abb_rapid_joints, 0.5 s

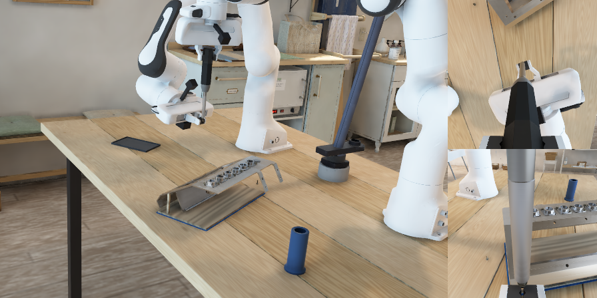R joints -46 17 43 146 63 76 25, 414 -193 175, -24 95 -21, 97 25 0, 2. L joints 17 21 47 92 -15 73 -29, 411 -180 375, 0 -2 -100, 100 -9 0, 28. Camera 1229 1119 595, -54 -78 -31, -83 55 8
T_ROB_R: MoveAbsJ [-46.0,16.8,43.0,146.2,63.1,75.9,24.9], vmax, fine, tool0;
T_ROB_R: g_MoveTo 1.6;
T_ROB_L: MoveAbsJ [17.2,20.6,46.7,92.0,-15.1,73.2,-29.1], vmax, fine, tool0;
T_ROB_L: g_MoveTo 27.9;

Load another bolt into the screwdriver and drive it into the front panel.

T_ROB_R: MoveAbsJ [-46.1,16.8,43.0,146.2,63.1,75.9,24.9], vmax, fine, tool0;
T_ROB_R: g_MoveTo 0.0;
T_ROB_L: MoveAbsJ [21.4,19.2,41.6,92.2,-13.3,72.8,2.4], vmax, fine, tool0;
T_ROB_L: g_MoveTo 0.0;
